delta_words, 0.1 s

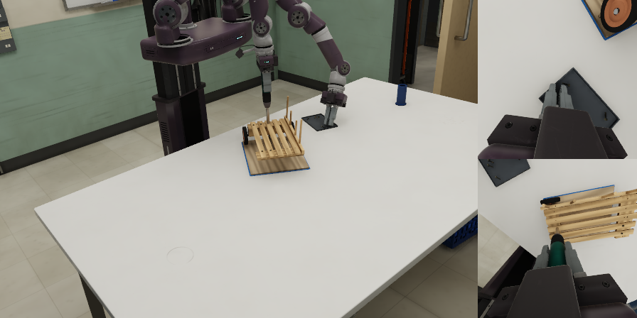R 58 560 1610, 1 100 1, 12 0 -99, 30. L 310 773 1725, -27 87 -42, -84 0 54, 9. Base. Camera 794, -4 47 88, 100 8 0

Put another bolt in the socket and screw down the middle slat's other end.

R right 1 down 2 away 1 tipaway 0 close 9 L right 0 tipaway 0 open 1 B500500500
